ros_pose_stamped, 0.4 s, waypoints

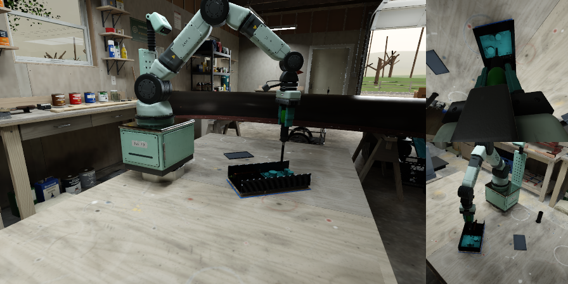R 497 135 257, 0 0 -100, 64 -77 0, 36. Camera 613 -800 418, -40 88 -26, 91 42 1
pose: {position: {x: 0.4973, y: 0.1349, z: 0.2575}, orientation: {x: -0.941, y: -0.337, z: 0.002, w: 0.001}}
gripper: {position: 0.0364}

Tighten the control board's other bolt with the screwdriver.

pose: {position: {x: 0.5665, y: 0.1178, z: 0.2318}, orientation: {x: -0.941, y: -0.337, z: 0.000, w: 0.000}}
gripper: {position: 0.0009}
